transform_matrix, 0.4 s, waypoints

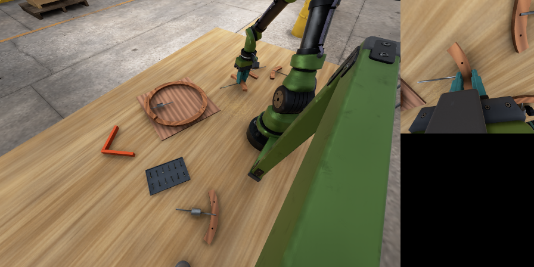R 253 -218 48, -2 1 -100, -49 -87 0, 23. Camera 23 444 534, 34 -44 -83, -79 -61 0
matrix: 0.869 -0.495 -0.017 0.253 -0.495 -0.869 0.008 -0.218 -0.019 0.001 -1.000 0.048; gripper: 0.023

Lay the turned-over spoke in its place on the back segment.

matrix: 0.869 -0.495 -0.019 0.253 -0.495 -0.869 0.010 -0.218 -0.021 0.001 -1.000 0.079; gripper: 0.000
